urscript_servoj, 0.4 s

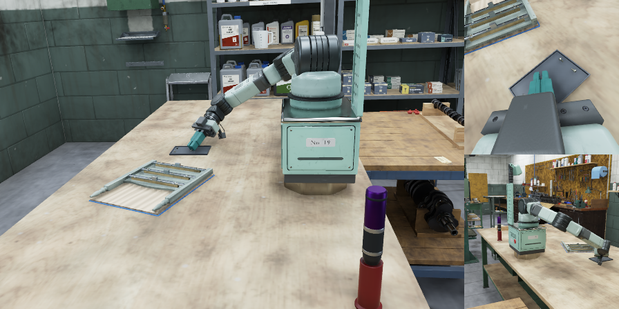R joints 83 98 61 74 -22 53 -105, 448 -298 783, 45 70 -56, 84 -54 0, 5. Camera 81 1213 1284, 13 -93 -33, -99 -12 -5
servoj([1.4554, 1.7087, 1.0606, 1.2995, -0.3866, 0.9309, -1.8330])
rq_move(242)

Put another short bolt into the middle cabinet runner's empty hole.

servoj([1.4533, 1.5881, 1.0385, 1.4245, -0.3945, 0.8644, -1.7398])
rq_move(239)
